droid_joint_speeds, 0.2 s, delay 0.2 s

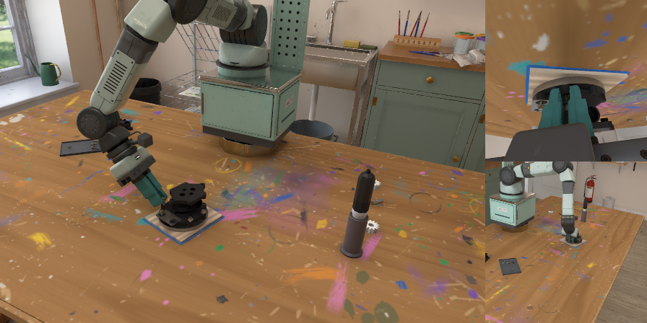R joints -5 68 -28 96 72 67 11, 457 -25 41, -8 60 -79, -99 -15 -2, 11. Camera 1057 463 545, -80 -37 -47, -43 90 3

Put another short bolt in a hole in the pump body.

[-0.04, 0.03, -0.07, -0.01, 0.05, 0.06, -0.01, 1.00]
